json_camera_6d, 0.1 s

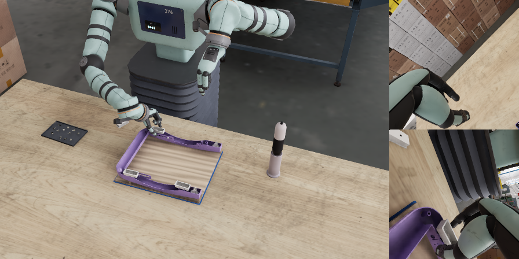R -138 -2 1678, 38 76 53, 30 -64 70, 22, tips 13 15 104, 13 61 106, 6 36 60. L 28 -110 1205, -2 76 65, 34 -60 72, 11, tips 13 -23 105, 13 -56 106, 5 -36 62. Base. Camera 1132, 1 -77 -64
{"right": {"position": [-0.138, -0.002, 1.678], "rotation": [-0.875, 0.102, 0.473, 0.305, -0.643, 0.702], "gripper": 0.022, "thumb": [0.013, 0.015, 0.104], "index": [0.013, 0.061, 0.106], "middle": [0.006, 0.036, 0.060]}, "left": {"position": [0.028, -0.110, 1.205], "rotation": [-0.938, -0.237, 0.252, 0.345, -0.605, 0.718], "gripper": 0.011, "thumb": [0.013, -0.023, 0.105], "index": [0.013, -0.056, 0.106], "middle": [0.005, -0.036, 0.062]}, "base": [0.000, 0.000, 0.000]}

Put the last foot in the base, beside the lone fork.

{"right": {"position": [-0.139, -0.003, 1.676], "rotation": [-0.875, 0.103, 0.473, 0.305, -0.643, 0.702], "gripper": 0.020, "thumb": [0.013, 0.017, 0.104], "index": [0.013, 0.062, 0.106], "middle": [0.006, 0.037, 0.062]}, "left": {"position": [0.025, -0.109, 1.210], "rotation": [-0.938, -0.250, 0.240, 0.345, -0.601, 0.721], "gripper": 0.017, "thumb": [0.013, -0.018, 0.105], "index": [0.013, -0.061, 0.106], "middle": [0.005, -0.036, 0.062]}, "base": [0.000, 0.000, 0.000]}
